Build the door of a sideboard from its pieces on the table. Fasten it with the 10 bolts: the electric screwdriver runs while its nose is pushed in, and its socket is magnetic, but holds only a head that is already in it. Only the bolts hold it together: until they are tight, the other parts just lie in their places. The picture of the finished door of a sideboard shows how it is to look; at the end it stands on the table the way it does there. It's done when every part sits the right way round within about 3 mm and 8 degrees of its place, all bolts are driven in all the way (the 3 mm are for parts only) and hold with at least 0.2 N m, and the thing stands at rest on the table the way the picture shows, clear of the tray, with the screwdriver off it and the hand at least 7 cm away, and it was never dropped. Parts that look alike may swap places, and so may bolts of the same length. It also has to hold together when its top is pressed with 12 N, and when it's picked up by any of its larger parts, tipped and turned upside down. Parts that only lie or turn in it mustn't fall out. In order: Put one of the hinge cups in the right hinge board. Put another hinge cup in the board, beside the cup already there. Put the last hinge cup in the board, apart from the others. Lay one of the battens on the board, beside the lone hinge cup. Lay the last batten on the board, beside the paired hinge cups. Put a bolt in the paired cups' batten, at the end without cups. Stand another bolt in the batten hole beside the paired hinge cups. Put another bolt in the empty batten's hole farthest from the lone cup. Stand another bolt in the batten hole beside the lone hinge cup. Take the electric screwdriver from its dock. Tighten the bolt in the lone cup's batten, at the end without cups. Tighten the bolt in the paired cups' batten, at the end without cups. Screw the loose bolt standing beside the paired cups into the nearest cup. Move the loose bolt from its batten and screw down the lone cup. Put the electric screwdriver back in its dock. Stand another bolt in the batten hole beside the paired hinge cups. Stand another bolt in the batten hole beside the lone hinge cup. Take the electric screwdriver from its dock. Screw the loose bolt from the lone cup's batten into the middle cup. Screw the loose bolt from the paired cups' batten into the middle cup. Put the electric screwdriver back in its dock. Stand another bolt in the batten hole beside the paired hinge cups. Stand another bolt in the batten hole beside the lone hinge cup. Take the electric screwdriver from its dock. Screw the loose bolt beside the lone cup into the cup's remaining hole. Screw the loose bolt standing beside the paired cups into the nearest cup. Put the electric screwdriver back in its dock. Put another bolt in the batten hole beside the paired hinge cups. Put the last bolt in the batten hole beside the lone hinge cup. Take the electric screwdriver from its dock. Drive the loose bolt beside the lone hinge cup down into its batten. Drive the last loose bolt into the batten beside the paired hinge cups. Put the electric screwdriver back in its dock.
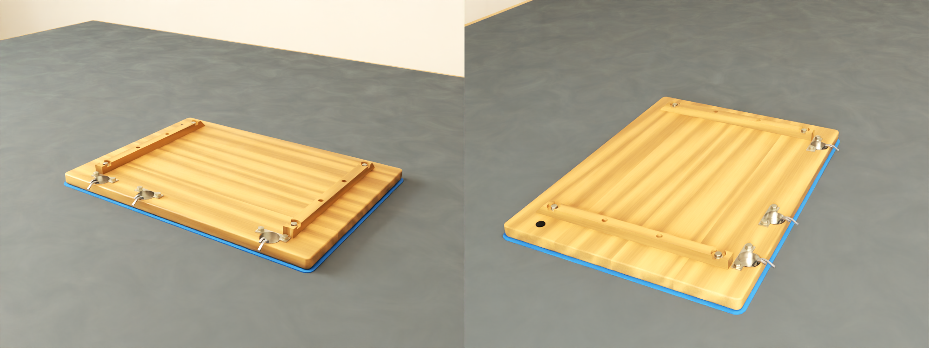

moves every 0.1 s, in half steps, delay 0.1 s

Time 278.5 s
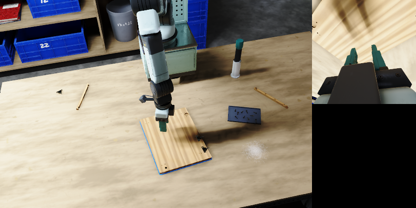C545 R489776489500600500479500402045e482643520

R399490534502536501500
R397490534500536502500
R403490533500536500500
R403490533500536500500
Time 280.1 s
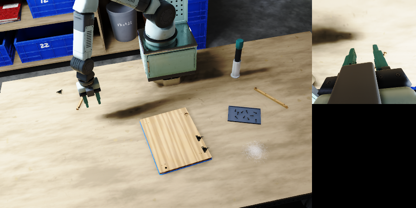C545 R408772524500600500405500470046e433640551

R405502557500534500500
R407502557500534500500
R407502561500536500500
R410504562500536502500
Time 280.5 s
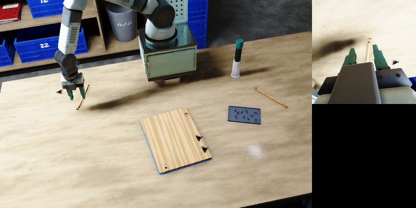C545 R388772536501600500400501495046e424644561

R414506563500534502500
R420510562500532500500
R420510562500534500500
R427510556500530500500
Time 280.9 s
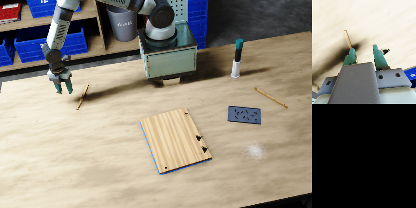C545 R371773550501600500402501520046e417649569

R438510550500522500500
R452512540500512502500
R462514531
R474516522
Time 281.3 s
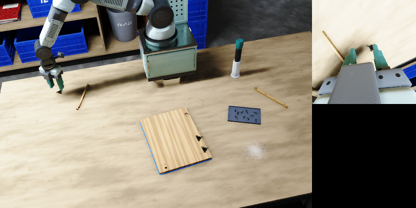C545 R358776560500600500406500533046e411656575

R486512511
R495508503
hold
hold
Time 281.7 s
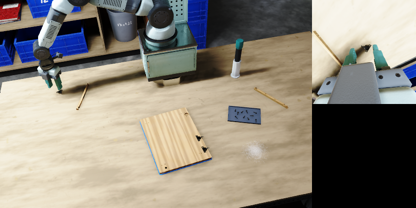C545 R356778562500600500406500533046e409660577

R500500500
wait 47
R500500500500498500500
R500498500500494500500
R499498502500484500500
R499502506500474500500
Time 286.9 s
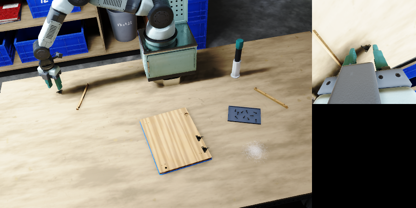C545 R356778562500600500405500530046e409659577

R500508508500464500500
R502514510500456500500
R502516510500450500500
R503518512500448500500
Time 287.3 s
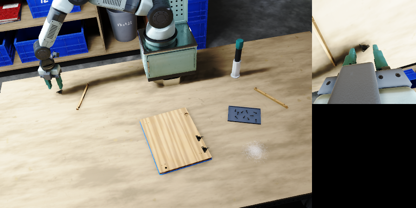C545 R356780564500600500400500498046e408661581

R501518512500448500500
R500518510500452500500
R502518508500454500500
R502516508500460500500
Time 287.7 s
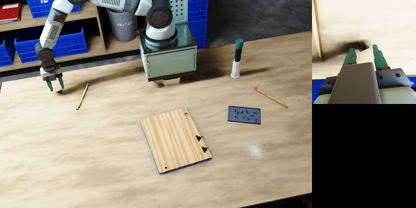C545 R356784566500600500406500466046e406663585

R502514508500468500500
R499512506500476500500
R501510506500484500500
R501510504500492500500
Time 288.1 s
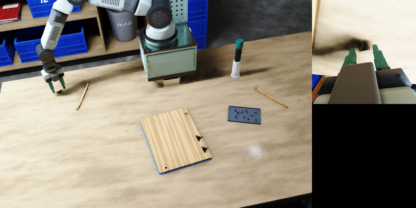C545 R356786567500600500416500446046e405666588

R500508502
hold
hold
hold
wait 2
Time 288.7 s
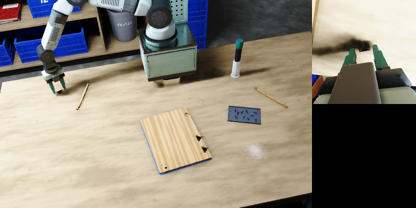C545 R356788568500600500417500444046e405667589

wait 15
R500502500
R499508502500498500500
R497512503
R497516505500498500500
R497516505
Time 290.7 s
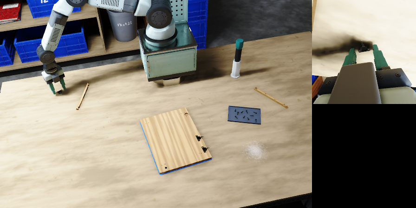C545 R356789568500600500417500444046e404668589

R499512504
R499506502
hold
hold
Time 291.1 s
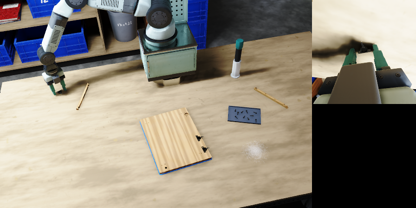C545 R356792569500600500418500443046e404670589

R498500500500498500460
R500500500500498500460
R500500500500500500460
R500500500500500500465
hold
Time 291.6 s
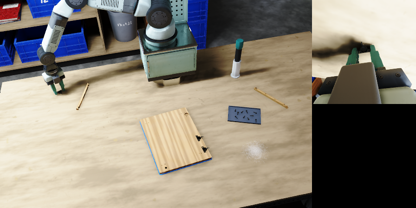C545 R355792569500600500418500443033e404670590

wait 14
R500498500
R500488500
R503476497
R515466486
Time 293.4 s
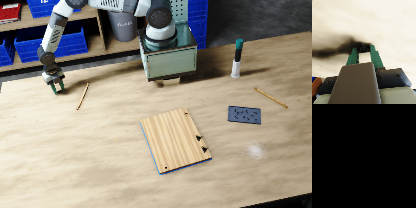C545 R355791569500600500418500443033e404670590

R530464470500496500500
R548464452500488500500
R564468440500480500500
R573474436500478500500
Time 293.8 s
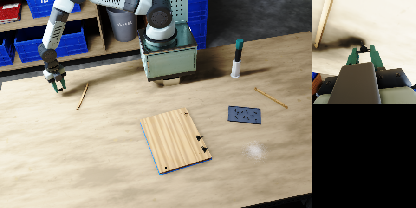C545 R361783563500600500420500439033e407661586

R577478433500478500500
R581482434500478500500
R582486440500478500500
R589486440500478500500
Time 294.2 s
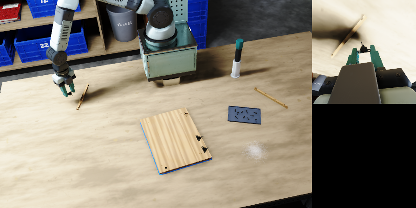C545 R377779549499600500431499428033e413652577

R588486444500480500500
R590486448500480500500
R591490450500478500500
R595492451500478500500
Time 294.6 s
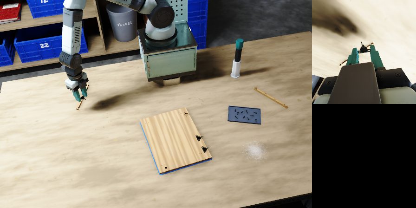C545 R395776538499600500443499418033e421645566

R598494454500480500500
R599494458500480500500
R596494461500478500500
R595494465500478502500
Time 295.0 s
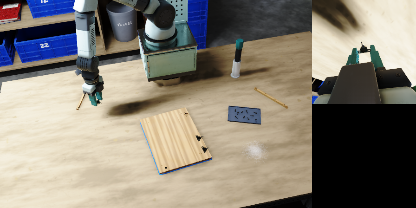C545 R416774528498600500457499410033e432639553

R601496468500478502500
R598494473500480500500
R597492475500480500500
R601492476500478500500
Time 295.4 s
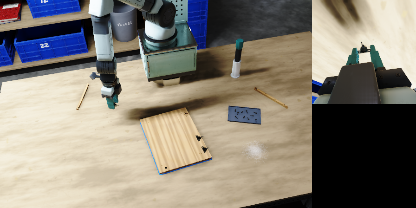C545 R436773521497600499471499404033e447636542

R602494480500478500500
R605496482500478500500
R603498484500478502500
R604498488502478501500
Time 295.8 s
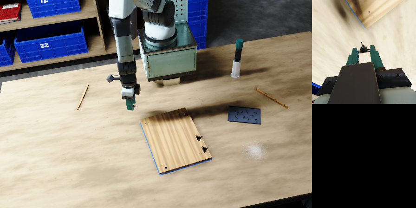C545 R458772516497600499487498401033e465633533

R605500494502478501500
R602502499500478500500
R605504500500476500500
R605504500500476500500
